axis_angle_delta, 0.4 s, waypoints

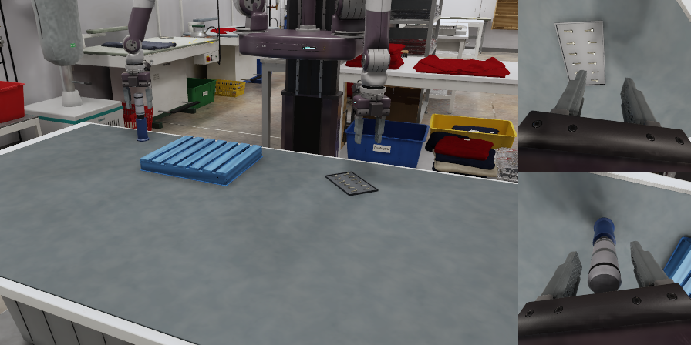R 305 -543 138, 0 1 -100, -34 94 1, 70. L 382 329 136, 1 0 -100, -50 87 0, 50. Base. Camera 1628 515 532, -85 -36 -38, -39 92 0

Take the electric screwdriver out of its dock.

right position: 0.0 0.0 -0.2; rotation: -0.51 -0.20 -0.84 0.6
left position: 0.1 0.1 -0.1; rotation: -0.99 0.13 -0.09 0.1
base: 0.0 0.0 0.0
